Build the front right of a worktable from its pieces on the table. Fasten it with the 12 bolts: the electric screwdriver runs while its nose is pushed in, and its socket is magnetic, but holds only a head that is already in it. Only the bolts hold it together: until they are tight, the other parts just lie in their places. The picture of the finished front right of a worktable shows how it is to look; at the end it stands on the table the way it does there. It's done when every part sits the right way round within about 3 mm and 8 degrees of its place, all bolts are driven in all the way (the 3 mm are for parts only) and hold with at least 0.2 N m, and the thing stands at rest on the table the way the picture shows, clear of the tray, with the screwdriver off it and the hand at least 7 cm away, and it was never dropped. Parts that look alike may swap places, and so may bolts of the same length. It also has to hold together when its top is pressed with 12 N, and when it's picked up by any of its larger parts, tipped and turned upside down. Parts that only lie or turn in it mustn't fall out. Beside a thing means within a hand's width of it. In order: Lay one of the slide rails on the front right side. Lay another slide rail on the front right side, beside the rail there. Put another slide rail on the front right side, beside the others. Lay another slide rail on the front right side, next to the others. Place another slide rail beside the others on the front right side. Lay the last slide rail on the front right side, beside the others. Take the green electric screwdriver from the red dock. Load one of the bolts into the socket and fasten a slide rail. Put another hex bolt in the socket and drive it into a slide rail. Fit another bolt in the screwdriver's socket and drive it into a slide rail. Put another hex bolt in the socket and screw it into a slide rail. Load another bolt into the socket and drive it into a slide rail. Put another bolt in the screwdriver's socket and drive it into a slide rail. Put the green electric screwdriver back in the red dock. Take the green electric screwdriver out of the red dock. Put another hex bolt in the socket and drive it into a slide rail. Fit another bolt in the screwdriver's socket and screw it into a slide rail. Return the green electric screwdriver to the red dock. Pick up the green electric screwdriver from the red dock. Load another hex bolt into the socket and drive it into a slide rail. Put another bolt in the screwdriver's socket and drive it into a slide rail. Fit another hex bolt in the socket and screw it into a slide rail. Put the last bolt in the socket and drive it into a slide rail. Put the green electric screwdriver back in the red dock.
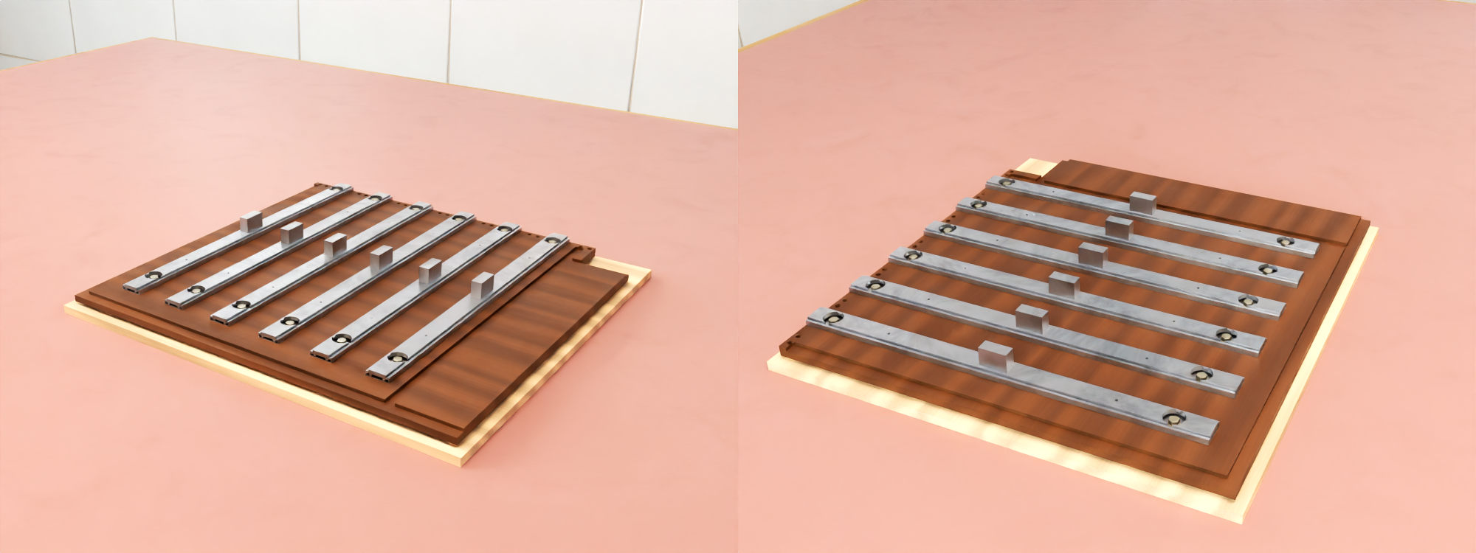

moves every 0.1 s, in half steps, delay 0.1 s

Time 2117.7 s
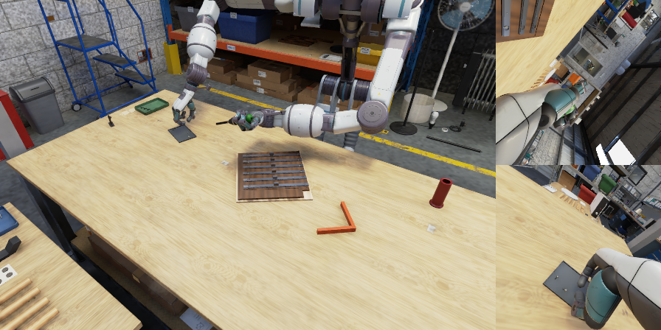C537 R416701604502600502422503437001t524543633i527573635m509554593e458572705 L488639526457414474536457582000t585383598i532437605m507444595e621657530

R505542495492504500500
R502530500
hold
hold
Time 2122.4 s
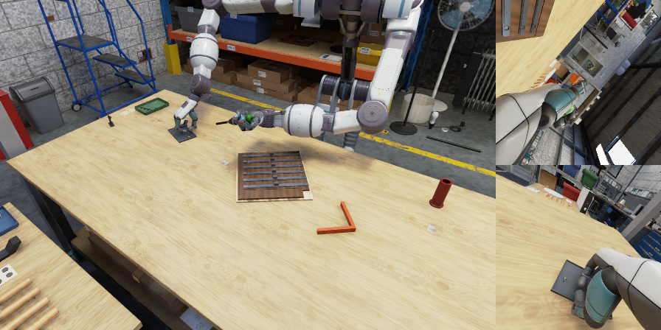C537 R417711600503600493414499449000t524545632i527572634m509554591e457580700 L488639526457414473536457582000t585383598i532437605m507444595e621657530

R498500498500492500500i500497499m500500496
R497500497500480500500t499497502i499503502m500500503
R496500499500472500500m500500503
R496500499500470500500
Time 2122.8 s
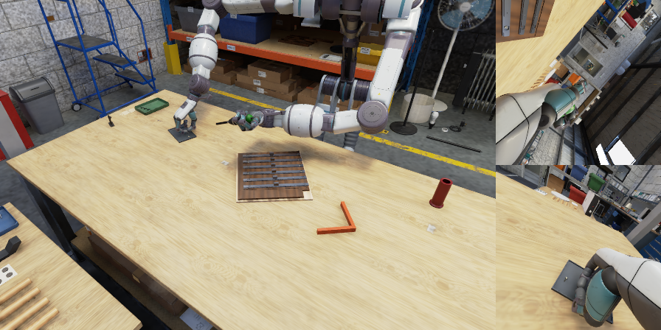C537 R417711599504600494419499441000t525547632i527570634m509554590e457580700 L488639526457414473536457582000t585383598i532437605m507444595e621657530

R498500498500470500500m500501502
R497498497500470500500t500499500
R495498497500470500500
R495500497500470498500
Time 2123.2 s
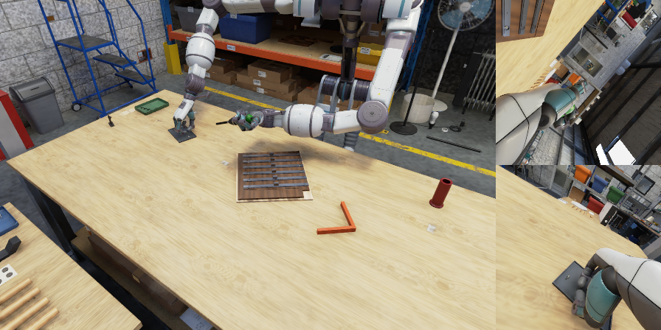C537 R416711599504600495435499424000t524545633i527572635m509554592e457579701 L488639526457414473536457582000t585383598i532437605m507444595e621657530

R498500498498472498500
R498498498498478500500
R500500500500482500500
R500500498500482500500
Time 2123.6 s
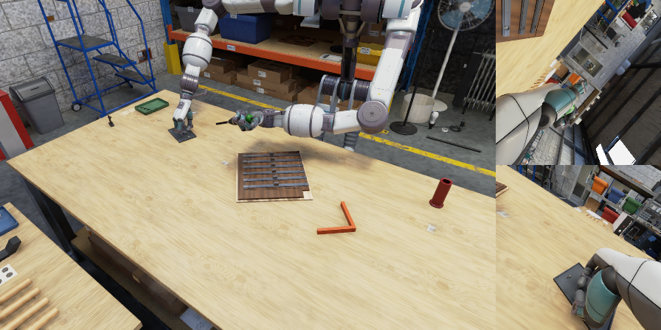C537 R415711598505600496450499414000t524544633i527572635m509555593e457580700 L488639526457414473536457582000t585383598i532437605m507444595e621657530

R500502498500482500500
R499500496500484500500
R500500498500484500500
R500498498500484500500
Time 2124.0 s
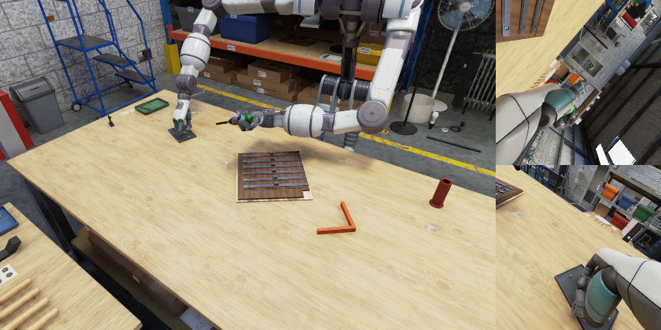C537 R415711598505600497461499408000t524544633i527572635m509555593e456581699 L488639526457414473536457582000t585383598i532437605m507444595e621657530

R500498498500486500500
hold
R502498500
R500494502500504498500t500498500i500502500
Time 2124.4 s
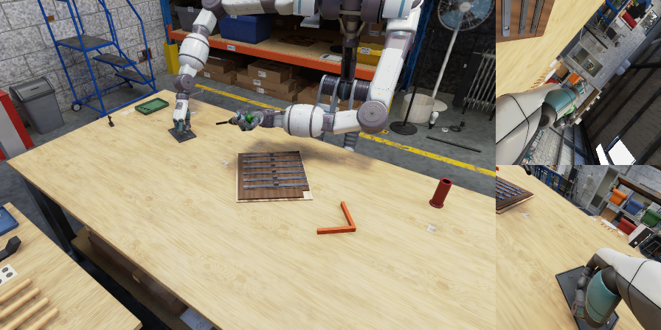C537 R415711597506600497468499405000t524544633i527572635m509555593e456581699 L488639526457414473536457582000t585383598i532437605m507444595e621657530

R499492506500514500500
R498492509500520500500t500499500i500501500
R498494509500520500500
R498496509500520500500
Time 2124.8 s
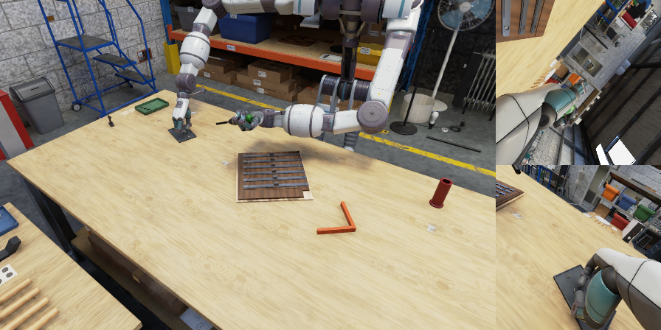C537 R414710599506600496458499409001t524543633i527574635m509555593e456580700 L488639526457414474536457582000t585383598i532437605m507444595e621657530

R497498507500514500500
R498498502500506500500
hold
hold
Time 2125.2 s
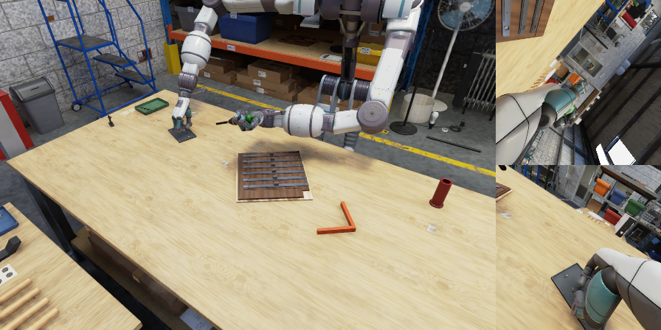C537 R414709599506600496451499413001t524543633i527573635m509555593e457578701 L488639526457414474536457582000t585383598i532437605m507444595e621657530

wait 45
R498494500
R495484503
R485484507
R472490514
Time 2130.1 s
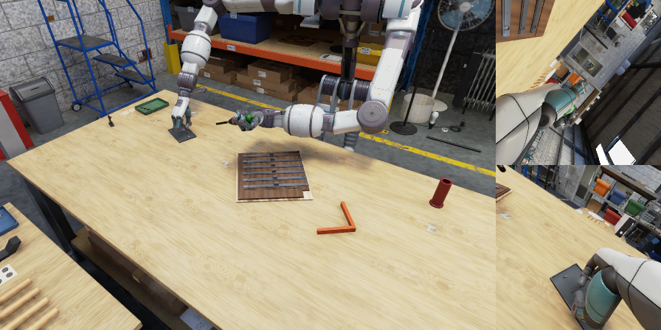C537 R414708600506600496451499413001t524543633i527573635m509555593e457577701 L488639526457414473536457582000t585383598i532437605m507444595e621657530

R469496517
R470498515
R481500508
hold
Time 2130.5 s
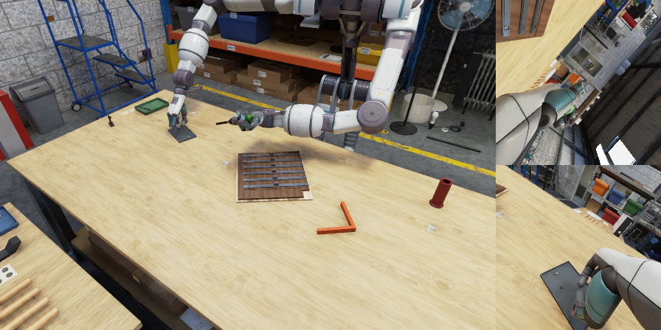C537 R408706603506600496451499413001t524543633i527573635m509555593e457577702 L488639526457414473536457582000t585383598i532437605m507444595e621657530

hold
R500498502
hold
hold
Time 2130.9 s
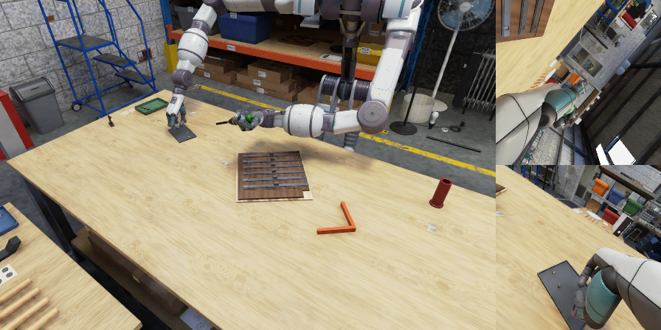C537 R407706603506600496451499413001t524543633i527573635m509555593e457577702 L488639526457414473536457582000t585383598i532437605m507444595e621657530

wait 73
R502488500
R502472500
R502468500500492500500
R504478499500482500500
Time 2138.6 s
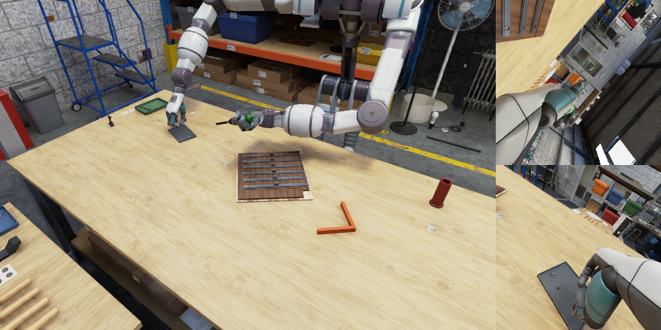C537 R407704603505600496451499413001t524543633i527573635m509555593e457575703 L488639526457414473536457582000t585383598i532437605m507444595e621657530

R503486497500476500500
R503488495500472500500
R505490495500466500500
R507494494500460498500
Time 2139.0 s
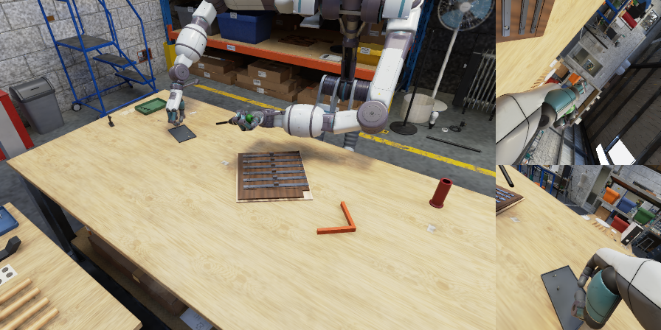C537 R407700603505600497466499406001t524543633i527573635m509555593e458574703 L488639526457414473536457582000t585383598i532437605m507444595e621657530

R508496492500452498500
R508498488500448500500
R506498489500446500500
R506500489500444498500e487530462
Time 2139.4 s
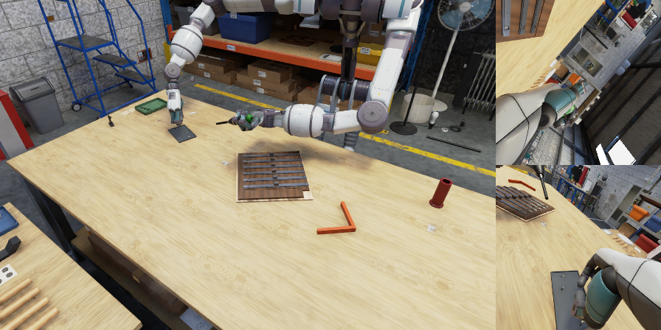C537 R409699601506600499499499400001t524543633i527573635m509555593e456578700 L488639526457414473536457582000t585383598i532437605m507444595e621657530

R508500490502444498500
R508498488502442500500
R508502490502444500500
R510504490502444500500
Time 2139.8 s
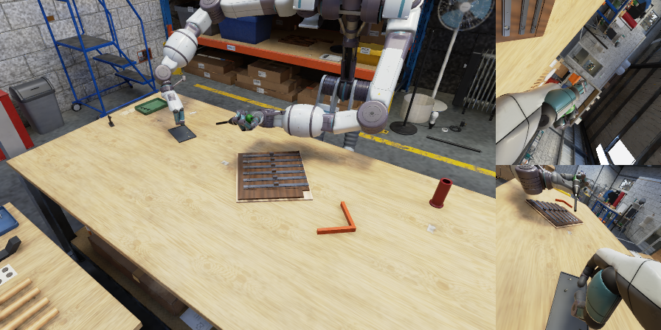C537 R411698599506600501539498408001t524543633i527573635m509555593e454584692 L488639526457414473536457582000t585383598i532437605m507444595e621658530

R510502490502444500500
R510500490502444500500
R508502492504446501500
R507504492504448501500e490520445
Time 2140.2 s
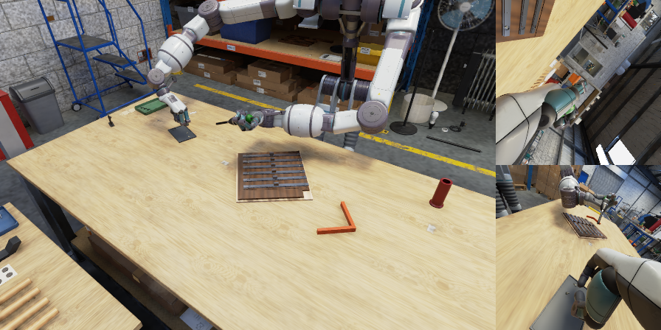C537 R413699597505600502573498432001t524543633i527573635m509555593e452591682 L488639526457414473536457582000t585383598i532437605m507444595e621657530

R506506490502452502500
R507512492502454500500
R505524495504462499500
R503538497504472501500
